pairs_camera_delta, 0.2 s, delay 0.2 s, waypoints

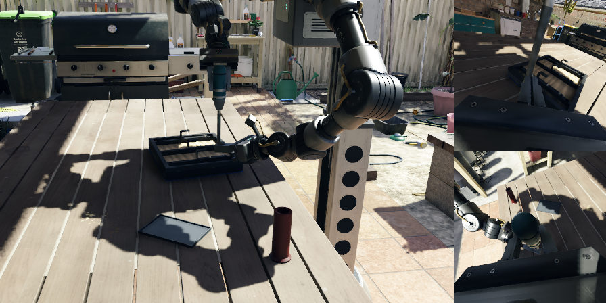R -22 -182 1219, 4 87 -50, -100 0 -6, 36. L -23 -10 1290, -83 1 55, 53 -29 80, 2. Base. Camera 543, 2 -94 -34

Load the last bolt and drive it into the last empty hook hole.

R: position x=-6 y=+0 z=+11 rotation rx=-0.3 ry=+0.2 rz=+0.0 grip=-10 | L: position x=+0 y=+0 z=+0 grip=+2 | base forward=+0 left=+0 turn_left=-0.1
